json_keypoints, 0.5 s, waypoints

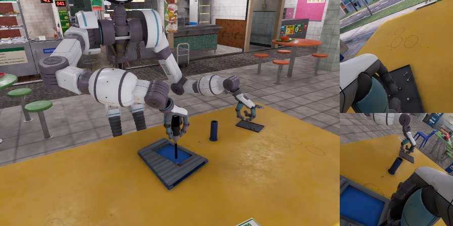R 714 35 942, -3 -2 -100, -26 97 -1, 24, tips 22 30 153, 35 72 154, 9 77 154. L 532 614 790, 8 -9 -99, -83 -56 -2, 0, tips 24 -43 133, 27 -73 136, 9 -54 93. Base. Camera 1529 -368 1458, -83 38 -42, 43 90 -3
{"right": {"points": [717.4, 37.4, 1062.1, 719.9, 14.4, 942.3, 708.5, 56.6, 941.9], "thumb": [21.7, 30.4, 152.8], "index": [35.0, 72.2, 154.4], "middle": [9.1, 76.8, 153.6]}, "left": {"points": [522.6, 625.0, 909.3, 523.9, 608.3, 790.0, 540.7, 619.6, 790.3], "thumb": [23.7, -43.1, 133.4], "index": [27.0, -73.2, 135.7], "middle": [8.8, -54.2, 93.2]}, "base": [0.0, 0.0, 0.000]}

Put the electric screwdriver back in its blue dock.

{"right": {"points": [718.6, 38.4, 1054.9, 719.1, 22.6, 935.1, 711.7, 50.2, 934.8], "thumb": [25.4, 62.4, 142.7], "index": [31.8, 59.2, 149.4], "middle": [7.4, 61.3, 146.6]}, "left": {"points": [522.3, 625.0, 909.4, 523.8, 608.3, 790.2, 540.3, 619.5, 790.5], "thumb": [24.0, -43.5, 134.1], "middle": [8.8, -54.3, 93.4]}, "base": [0.1, 0.0, 0.000]}
